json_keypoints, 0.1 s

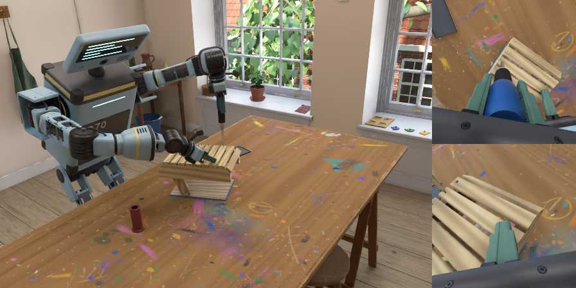R 622 120 187, 28 75 -60, 93 -36 0, 0. L 563 272 350, 7 8 -99, 71 -70 0, 36. Base. Camera 1536 -932 868, -59 70 -40, 78 63 -6
{"right": {"points": [588.4, 30.7, 259.6, 613.1, 123.9, 187.4, 631.8, 116.8, 187.4]}, "left": {"points": [554.6, 262.8, 469.3, 582.9, 252.6, 349.9, 543.2, 291.4, 350.0]}, "base": [0.0, 0.0, 0.000]}

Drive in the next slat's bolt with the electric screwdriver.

{"right": {"points": [588.6, 30.8, 258.4, 613.1, 123.7, 185.8, 632.0, 116.5, 185.8]}, "left": {"points": [554.6, 262.7, 470.3, 579.6, 255.7, 350.9, 546.5, 288.0, 351.1]}}
